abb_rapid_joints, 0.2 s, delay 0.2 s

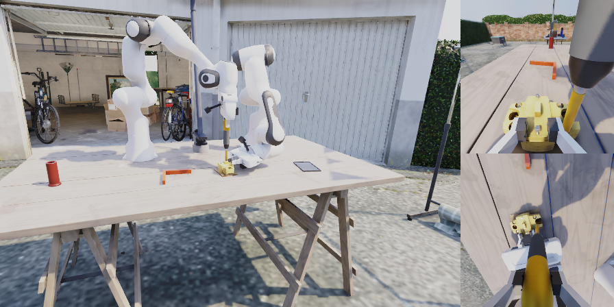R joints 42 1 9 133 0 47 -29, 378 37 233, -1 -1 -100, -99 17 1, 31. L joints 43 36 -21 144 121 90 8, 415 55 57, 9 -98 -16, -100 -9 0, 24. Camera 1570 -379 448, -90 33 -28, 34 94 2
T_ROB_R: MoveAbsJ [42.1,1.3,9.1,132.8,-0.3,46.6,-29.0], vmax, fine, tool0;
T_ROB_R: g_MoveTo 30.6;
T_ROB_L: MoveAbsJ [43.2,35.5,-21.5,143.9,120.6,90.3,8.2], vmax, fine, tool0;
T_ROB_L: g_MoveTo 24.1;

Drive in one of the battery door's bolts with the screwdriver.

T_ROB_R: MoveAbsJ [42.0,-0.2,9.2,132.3,0.0,48.4,-29.2], vmax, fine, tool0;
T_ROB_R: g_MoveTo 0.0;
T_ROB_L: MoveAbsJ [43.3,35.9,-21.4,143.8,120.7,89.8,8.1], vmax, fine, tool0;
